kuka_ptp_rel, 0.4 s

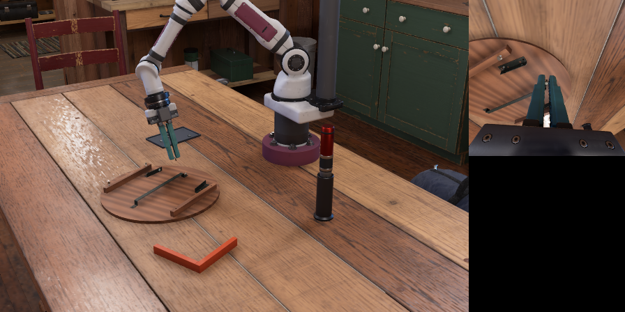R joints 23 40 106 6 57 -136, 345 -73 816, -9 33 -94, -98 12 14, 6. Camera 964 1347 1509, -45 -79 -41, -86 50 -2

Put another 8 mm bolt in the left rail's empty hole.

PTP_REL {A1 -4.51, A2 1.79, A3 -4.51, A4 -9.34, A5 -7.03, A6 -8.19}
GRIP(0.4)
